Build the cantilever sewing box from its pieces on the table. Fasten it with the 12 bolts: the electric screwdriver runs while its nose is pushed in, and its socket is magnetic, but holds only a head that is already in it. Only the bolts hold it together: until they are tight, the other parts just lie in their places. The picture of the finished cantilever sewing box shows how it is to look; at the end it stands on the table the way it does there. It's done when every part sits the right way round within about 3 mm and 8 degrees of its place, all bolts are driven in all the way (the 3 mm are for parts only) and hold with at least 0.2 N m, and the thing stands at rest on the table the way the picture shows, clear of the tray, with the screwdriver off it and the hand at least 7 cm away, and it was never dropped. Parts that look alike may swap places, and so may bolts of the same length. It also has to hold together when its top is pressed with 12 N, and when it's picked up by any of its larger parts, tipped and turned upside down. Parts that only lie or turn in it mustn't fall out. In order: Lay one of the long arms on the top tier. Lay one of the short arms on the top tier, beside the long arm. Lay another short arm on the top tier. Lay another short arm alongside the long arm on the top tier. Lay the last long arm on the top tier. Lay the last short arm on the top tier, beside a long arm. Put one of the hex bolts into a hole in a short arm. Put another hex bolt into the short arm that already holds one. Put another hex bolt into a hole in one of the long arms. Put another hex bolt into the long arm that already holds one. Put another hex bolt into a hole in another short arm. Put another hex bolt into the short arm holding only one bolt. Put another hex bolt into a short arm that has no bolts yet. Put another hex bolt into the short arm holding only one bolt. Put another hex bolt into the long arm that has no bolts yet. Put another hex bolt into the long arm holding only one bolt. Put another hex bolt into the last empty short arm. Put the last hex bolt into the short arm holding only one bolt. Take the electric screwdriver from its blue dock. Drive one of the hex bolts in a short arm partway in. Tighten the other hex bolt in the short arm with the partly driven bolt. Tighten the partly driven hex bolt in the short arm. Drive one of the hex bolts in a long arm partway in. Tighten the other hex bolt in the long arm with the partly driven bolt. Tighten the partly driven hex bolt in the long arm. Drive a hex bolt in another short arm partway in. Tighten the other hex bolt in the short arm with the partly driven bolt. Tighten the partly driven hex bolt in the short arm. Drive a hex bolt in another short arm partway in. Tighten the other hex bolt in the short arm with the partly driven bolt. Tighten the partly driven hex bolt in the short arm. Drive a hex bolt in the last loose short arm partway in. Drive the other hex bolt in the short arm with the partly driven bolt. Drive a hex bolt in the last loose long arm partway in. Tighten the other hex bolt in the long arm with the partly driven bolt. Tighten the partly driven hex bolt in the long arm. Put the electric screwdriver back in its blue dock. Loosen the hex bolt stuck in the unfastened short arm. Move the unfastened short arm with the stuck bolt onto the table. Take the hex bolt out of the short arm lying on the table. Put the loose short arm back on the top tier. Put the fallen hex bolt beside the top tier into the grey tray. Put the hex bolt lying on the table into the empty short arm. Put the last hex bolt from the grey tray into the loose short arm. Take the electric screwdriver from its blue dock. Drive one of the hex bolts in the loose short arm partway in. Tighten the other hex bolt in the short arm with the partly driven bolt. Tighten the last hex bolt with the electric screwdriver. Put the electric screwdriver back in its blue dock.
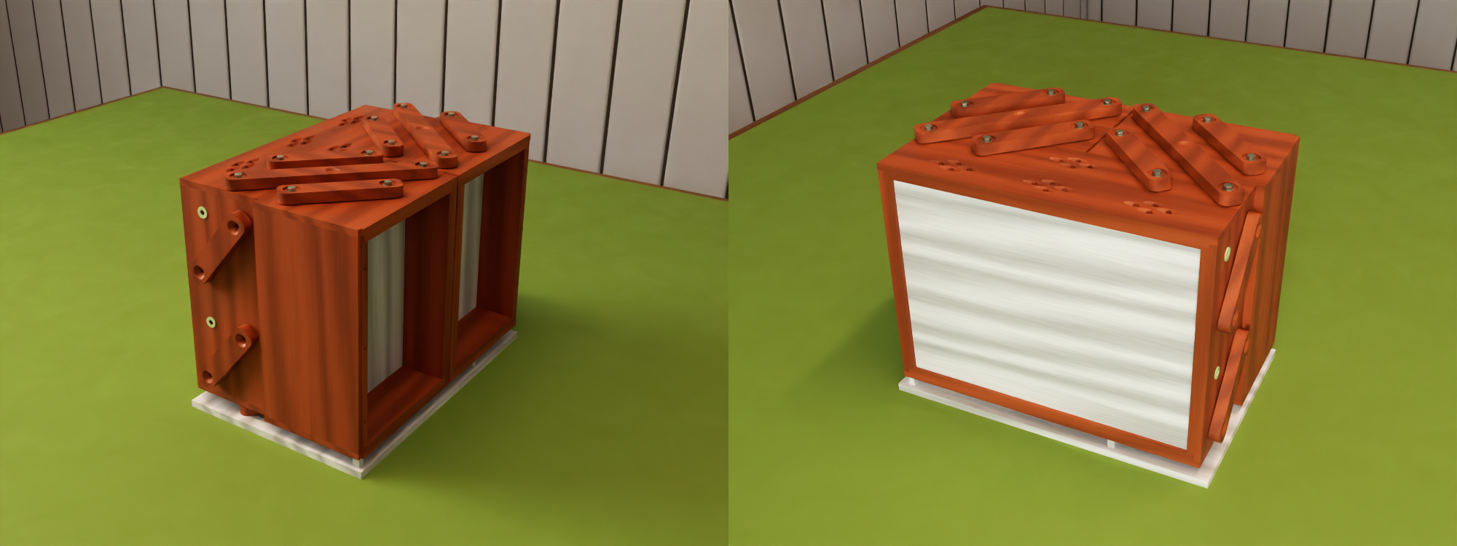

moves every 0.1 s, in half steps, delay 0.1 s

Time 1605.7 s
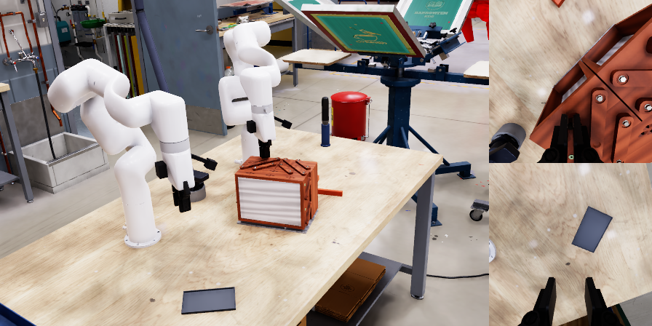C523 R446658557500600499544499410034e369591631 L504673676500600501539501408006e487588779

L502500500500484500500
hold
hold
hold
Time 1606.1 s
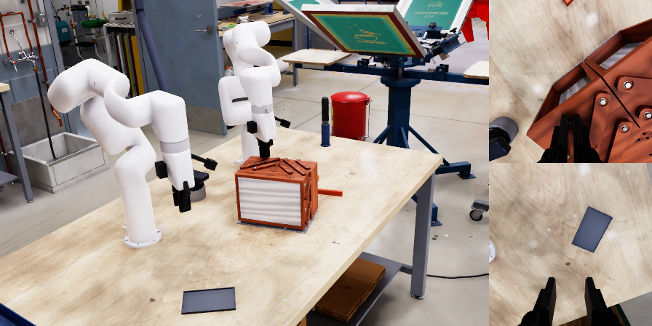C523 R446658557500600499544499410034e369591631 L504673676500600501547501412006e487588778

hold
hold
hold
hold
